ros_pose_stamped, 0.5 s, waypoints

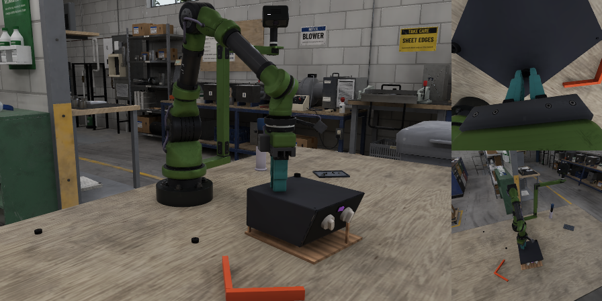R 367 -66 126, 0 0 -100, 71 -71 0, 16. Camera 821 -805 378, -62 76 -20, 77 64 0
pose: {position: {x: 0.3669, y: -0.0660, z: 0.1263}, orientation: {x: -0.924, y: -0.382, z: 0.000, w: 0.001}}
gripper: {position: 0.0164}

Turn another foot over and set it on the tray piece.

pose: {position: {x: 0.3334, y: -0.0916, z: 0.1429}, orientation: {x: -0.892, y: -0.453, z: 0.000, w: 0.001}}
gripper: {position: 0.0134}
